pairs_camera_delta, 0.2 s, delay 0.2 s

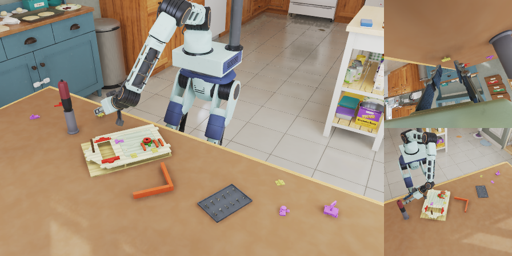R -392 -78 1466, -57 14 81, -74 34 -58, 39. Base. Camera 773, 0 -84 -54

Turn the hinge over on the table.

position x=+2 y=+9 z=+8 rotation rx=+3.9 ry=-1.9 rz=+0.1
